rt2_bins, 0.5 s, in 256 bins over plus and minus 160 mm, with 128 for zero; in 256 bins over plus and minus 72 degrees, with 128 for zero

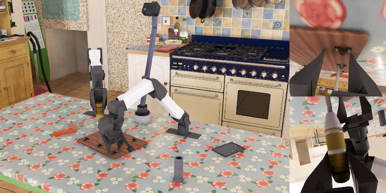R 423 -9 955, 69 55 -47, -62 78 0, 36. L 450 91 784, -25 -46 -85, 89 -45 -2, 56. Camera 1764 1012 1600, -83 -47 -32, -49 87 -1

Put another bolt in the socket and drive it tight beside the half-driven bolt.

0 126 126 132 128 128 128 166 128 128 128 128 128 128 65
